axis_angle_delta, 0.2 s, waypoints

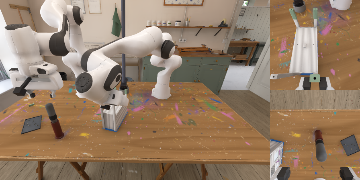R 607 -315 303, 0 0 -100, 0 -100 0, 80. L 531 -13 224, -69 18 -70, 27 96 -2, 13. Camera 1107 108 591, -89 0 -45, -1 100 1

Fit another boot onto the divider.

right position: 0.0 0.0 0.0
left position: 0.0 -0.1 -0.3; rotation: 0.70 0.72 -0.03 2.4; gripper: 0.0
